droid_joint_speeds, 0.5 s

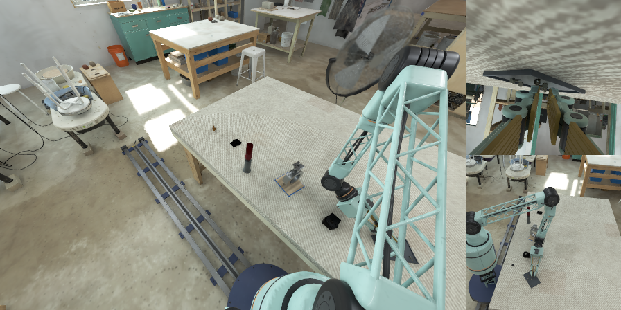R joints 16 69 126 -76 66 15, 370 -413 32, -55 -76 -34, 81 -58 -1, 14. Torso joints 155. Base. Head 12 50. Camera 55 226 820, 63 13 -77, 21 -98 0

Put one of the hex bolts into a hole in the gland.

[0.00, 0.01, 0.00, -0.02, 0.00, 0.02, 0.92, 0.000, 0.000, 0.000, 0.000, 0.00, 0.00]
